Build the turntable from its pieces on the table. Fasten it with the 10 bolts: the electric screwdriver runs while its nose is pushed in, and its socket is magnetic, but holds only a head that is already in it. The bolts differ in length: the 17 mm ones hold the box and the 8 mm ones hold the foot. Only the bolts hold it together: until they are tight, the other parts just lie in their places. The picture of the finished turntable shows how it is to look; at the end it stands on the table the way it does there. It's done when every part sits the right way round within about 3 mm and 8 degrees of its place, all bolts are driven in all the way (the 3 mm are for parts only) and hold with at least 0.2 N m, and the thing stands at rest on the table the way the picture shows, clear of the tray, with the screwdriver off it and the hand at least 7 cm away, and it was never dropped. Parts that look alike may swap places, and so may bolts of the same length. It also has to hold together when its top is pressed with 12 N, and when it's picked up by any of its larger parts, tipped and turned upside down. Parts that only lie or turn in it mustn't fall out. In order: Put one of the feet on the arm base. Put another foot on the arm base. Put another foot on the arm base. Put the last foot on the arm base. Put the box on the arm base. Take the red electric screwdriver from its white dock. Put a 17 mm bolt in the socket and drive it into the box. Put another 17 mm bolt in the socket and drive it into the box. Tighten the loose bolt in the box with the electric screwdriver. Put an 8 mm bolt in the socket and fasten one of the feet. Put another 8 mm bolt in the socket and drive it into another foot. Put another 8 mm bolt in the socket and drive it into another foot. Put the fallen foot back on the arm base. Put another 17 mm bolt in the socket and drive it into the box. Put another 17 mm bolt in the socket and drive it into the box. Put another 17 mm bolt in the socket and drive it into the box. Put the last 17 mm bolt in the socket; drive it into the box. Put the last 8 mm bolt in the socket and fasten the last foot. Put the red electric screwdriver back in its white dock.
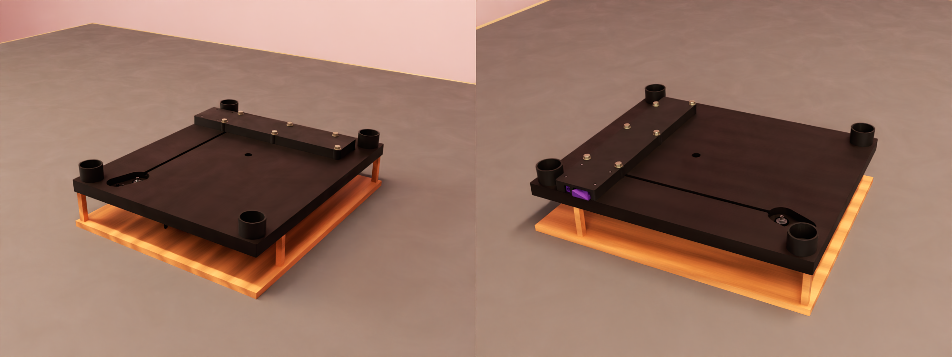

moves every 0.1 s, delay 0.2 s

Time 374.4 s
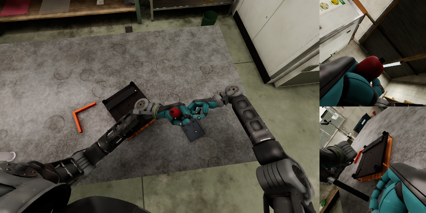C569 R537653295447522418424531557000t517541605i519554607m507545562r490543556e589611236 L524612275553481418434552445000t535439604i520465571m506466570r491468564e418646242

R497500502
R497500500
R500498498
R500499499 Lr499489492
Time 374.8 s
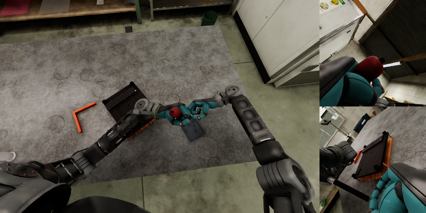C569 R537653295447522418424531557000t517541605i519554607m507545562r490543556e589611236 L524612275553481418434552445000t535439604i520465571m506466570r491469564e418646242

R498500501 Li502489486
R498500500
R500498499
R500499499
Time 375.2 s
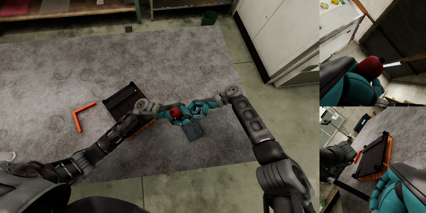C569 R536653294447522418424531557000t517541605i519554607m507545562r490543556e589611236 L524612275553481418434552445000t535439604i520464571m506465570r491468564e418646242

R498500501
R499500500
R501499498 Lr499490491
R501500498
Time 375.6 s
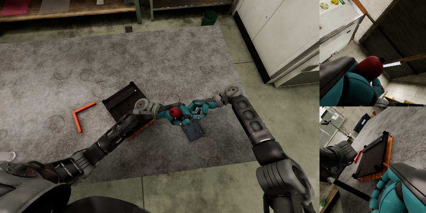C569 R536653294447522418424531557000t517541605i519554607m507545562r490543556e589611236 L524612275553481418434552445000t535439604i520464571m506465570r491468564e418646242

R498501500
Lm499491488
R499499501
hold
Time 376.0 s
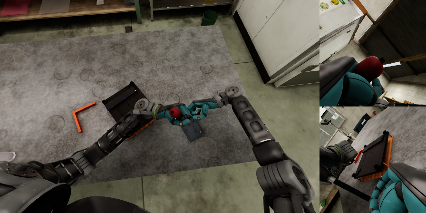C569 R536653294447522418424531557000t517541605i519554607m507545562r490543556e589612235 L524612275553481418434552445000t535439604i520464571m506465570r491468564e418646242

Lm500491488
Li501489486
hold
Rt502504498
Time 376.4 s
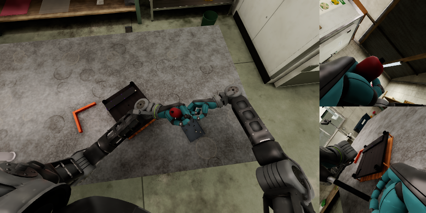C569 R536653294447522418424531557000t517541605i519554607m507545562r490543556e589612235 L524612275553481418434552445000t535439604i520464571m505465570r491468564e418646242

hold
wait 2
R499500500501502500500
R499500499505508501500 Lm501491488
R500499499508513503500
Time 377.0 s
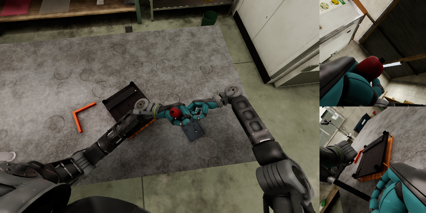C569 R536653294447522418424531557000t517541605i519554607m507545562r490543556e589611235 L524612275553481418434552445000t535439604i519464571m505465570r491468564e418646242

R502499498509515503500
R501499498509516503500e520506466
R501499499510517503500
R501499499510517504500 Lr500490491
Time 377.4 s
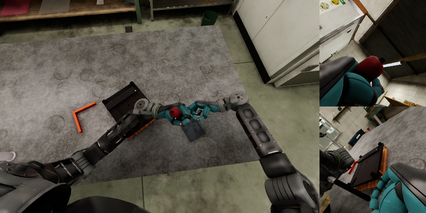C569 R536654294432528432435521573000t517541605i519554607m507545562r490543556e595614226 L524613275553481418434551445000t535438604i519464571m506465570r491468564e418646242

R501499498509516503500 Lm500491488
R501500498509516503500 Li502490485
R501500499509516503500 Lt499497498
R501500499509517504500
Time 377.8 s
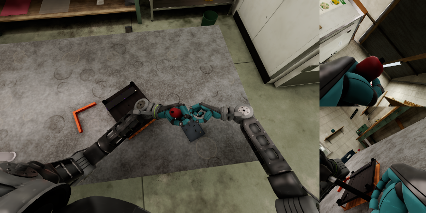C569 R535654295417533455454507589000t518541605i519554607m507545562r490543556e601617211 L524613275553481418434551445000t535438604i519464571m506465570r491468564e418646242

R501499499510516504500 Lr499490491
R500500498510516503500e499507470
R500500499509516503500
R500500499509516503500
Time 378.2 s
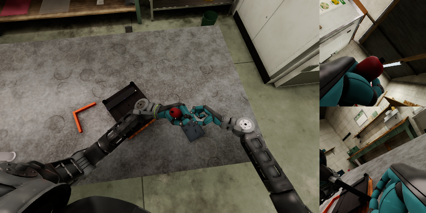C569 R535654295408533480476492597000t518541605i519554607m507545562r490543556e602621198 L524613275553481418434551445000t535438603i520464571m506465570r491468564e418646242

R499501498509516503500
R498500498509516504500
R498500499509516504500t501505498
R498500500510516503500
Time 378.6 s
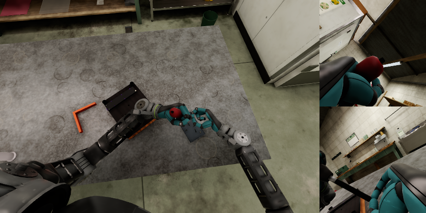C569 R535654296405530507501478598000t518541605i519554607m507545562r490543556e599626185 L524613275553481418434551445000t535438603i520464571m506465570r491468564e418646242

R498500499510516503500
R497500498509516503500
R497500499509516504500
R498500500510516504500
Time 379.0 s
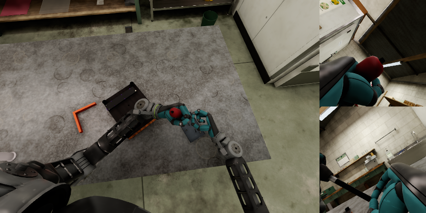C569 R535654296408522533525465590000t517541605i519554607m507545562r490543556e587634174 L524613275553481418434552445000t535438603i520464571m506465570r491468564e418646242

R498500499510516503500
R498500499509514503500
R498500499505509502500
R498499500502503501500
